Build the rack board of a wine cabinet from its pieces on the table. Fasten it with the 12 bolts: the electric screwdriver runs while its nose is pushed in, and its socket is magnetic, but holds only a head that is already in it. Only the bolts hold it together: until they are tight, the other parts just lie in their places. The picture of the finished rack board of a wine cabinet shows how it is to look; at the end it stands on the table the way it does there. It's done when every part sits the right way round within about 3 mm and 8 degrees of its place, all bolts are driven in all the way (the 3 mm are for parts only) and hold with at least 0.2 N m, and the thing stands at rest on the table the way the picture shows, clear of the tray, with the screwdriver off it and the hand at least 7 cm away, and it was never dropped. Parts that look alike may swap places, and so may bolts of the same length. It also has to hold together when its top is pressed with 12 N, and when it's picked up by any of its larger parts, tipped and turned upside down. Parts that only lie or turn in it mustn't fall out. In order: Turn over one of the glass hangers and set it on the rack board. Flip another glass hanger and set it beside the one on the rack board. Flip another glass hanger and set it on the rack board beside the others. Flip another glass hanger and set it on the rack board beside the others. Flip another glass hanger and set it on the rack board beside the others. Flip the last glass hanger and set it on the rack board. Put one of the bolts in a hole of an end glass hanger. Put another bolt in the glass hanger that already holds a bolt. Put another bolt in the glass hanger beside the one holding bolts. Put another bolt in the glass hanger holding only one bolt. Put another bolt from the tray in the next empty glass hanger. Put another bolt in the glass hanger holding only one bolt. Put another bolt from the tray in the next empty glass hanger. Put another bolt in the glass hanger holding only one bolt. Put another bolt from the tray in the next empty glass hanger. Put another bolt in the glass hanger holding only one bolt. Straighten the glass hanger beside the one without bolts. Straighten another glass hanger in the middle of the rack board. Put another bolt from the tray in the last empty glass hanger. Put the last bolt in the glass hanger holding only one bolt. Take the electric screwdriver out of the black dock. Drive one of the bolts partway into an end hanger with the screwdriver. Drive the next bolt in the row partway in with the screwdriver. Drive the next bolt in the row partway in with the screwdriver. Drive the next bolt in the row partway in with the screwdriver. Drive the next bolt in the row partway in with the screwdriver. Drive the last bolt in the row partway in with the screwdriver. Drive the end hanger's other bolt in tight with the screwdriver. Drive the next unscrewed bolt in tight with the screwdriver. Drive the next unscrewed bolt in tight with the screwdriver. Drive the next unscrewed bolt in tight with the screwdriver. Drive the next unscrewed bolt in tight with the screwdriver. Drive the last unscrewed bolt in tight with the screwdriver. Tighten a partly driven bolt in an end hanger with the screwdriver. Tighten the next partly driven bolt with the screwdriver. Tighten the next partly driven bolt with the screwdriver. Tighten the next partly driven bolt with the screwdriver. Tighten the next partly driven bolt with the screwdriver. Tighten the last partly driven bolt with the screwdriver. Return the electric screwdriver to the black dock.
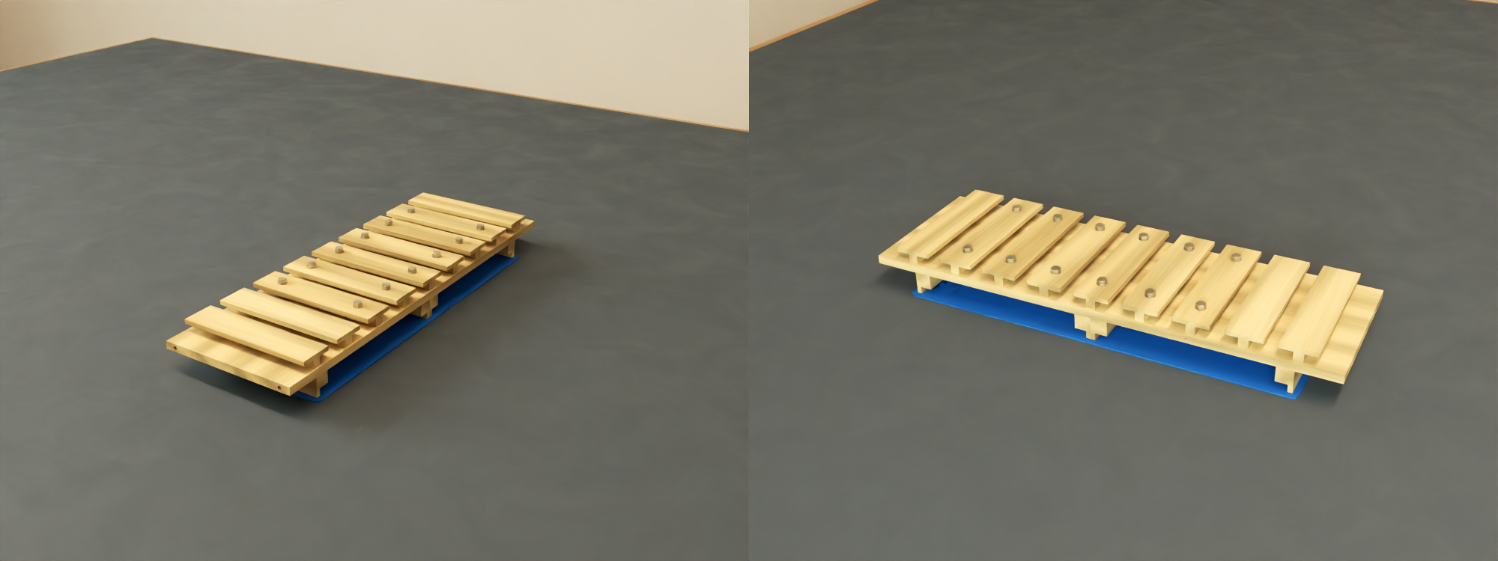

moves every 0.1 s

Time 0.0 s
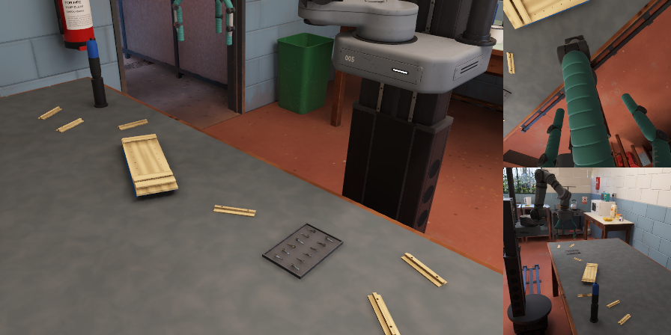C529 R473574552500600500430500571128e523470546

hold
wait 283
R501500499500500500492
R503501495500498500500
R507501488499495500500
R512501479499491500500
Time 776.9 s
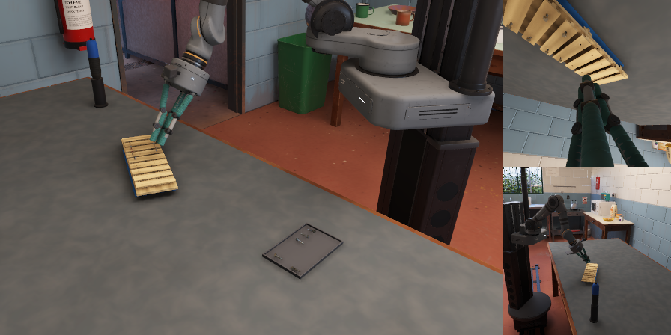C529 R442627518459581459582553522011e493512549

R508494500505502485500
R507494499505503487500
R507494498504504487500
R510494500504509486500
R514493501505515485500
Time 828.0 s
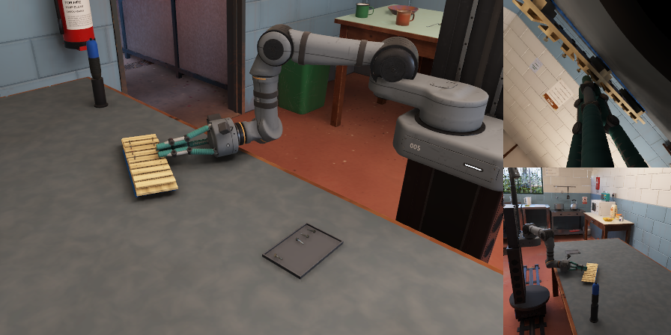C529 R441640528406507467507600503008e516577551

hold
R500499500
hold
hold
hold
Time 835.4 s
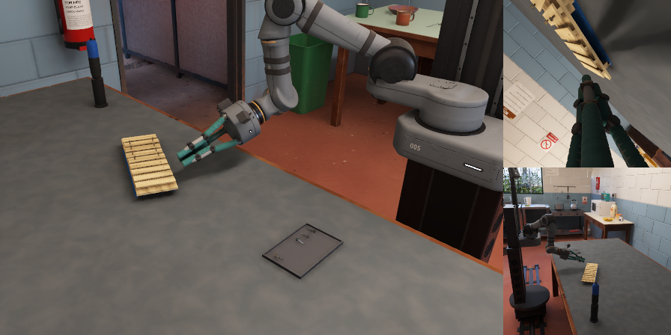C529 R460634504421538451528592527011e520547540

R527499470514479487500
R526499473515478487500
R523498476516477489500
R521499479516476491500
R519499481517476492500
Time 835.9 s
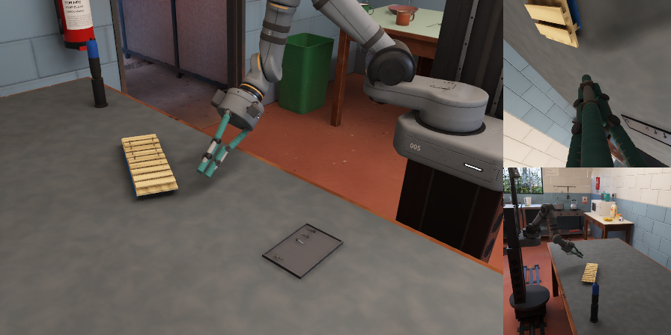C529 R474634489455567441527574562011e529530530

R518500482517475494500
R517500482516474497500
R516500484514472499500
R514500485512469499500
R512500487510466500500
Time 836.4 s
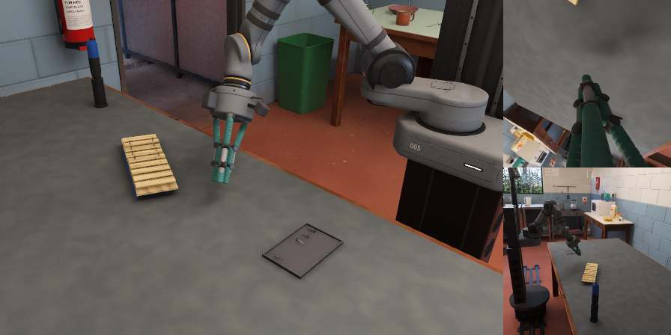C529 R483633480487584448493552585011e530526518

R512501488508464501500
R513502489507463502500
R513501489506462503500
R512501488505463504500
R512501488505463504500
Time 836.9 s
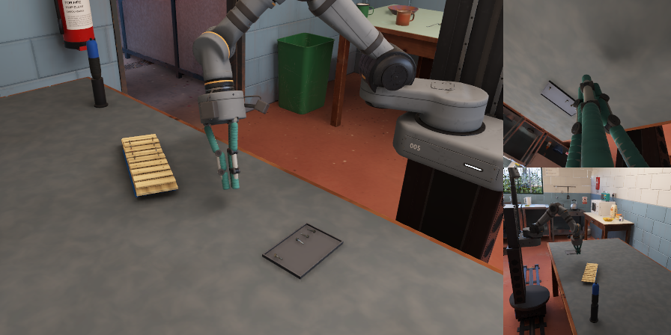C529 R490634474515591461436539566011e524530509

R513500488504463505500
R514500487504463505500
R514500487503463505500
R513499487502462504500
R513499488502462504500
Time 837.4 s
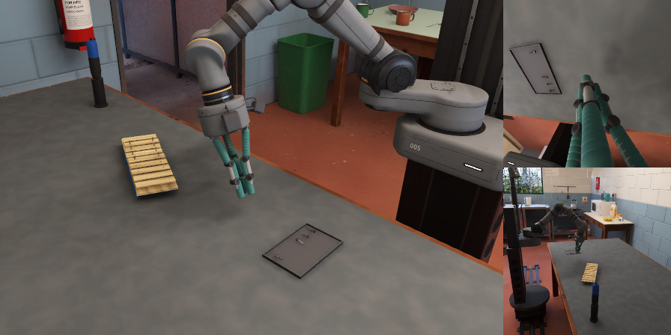C529 R497633468527595482405529510011e524532495

R514500488502462505500
R515500487501462505500e511499478
R515500488500462504500
R514499490500462504500
R514499489499462504500
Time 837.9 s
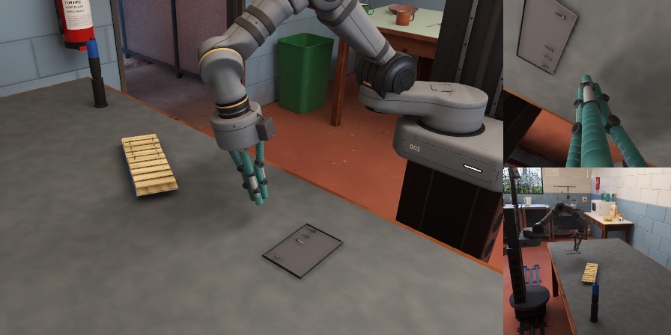C529 R504633462524597502419521445011e530530484

R516500488499461504500
R516500489499462503500
R517500489499462503500
R516500489499462503500
R517499489500461503500
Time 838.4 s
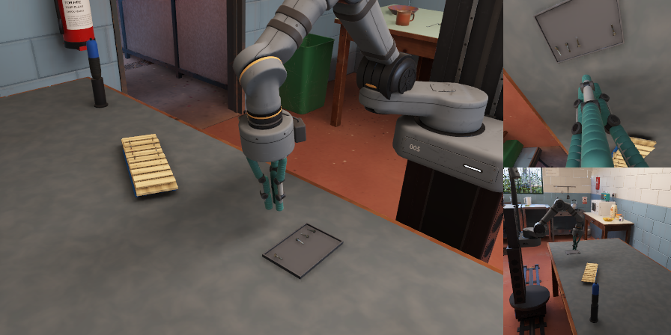C529 R513633456511598513476516404011e540525477

R516499489500461503500
R516500489499461503500
R516501490498462503500
R514500491498467502500
R512499493498473501500
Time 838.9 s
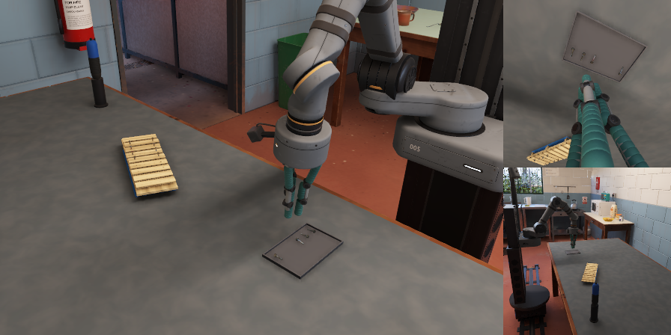C529 R521633450495599514543514411011e551521475

R508499495498481500500
R504500498499488500500
R502500499
hold
hold
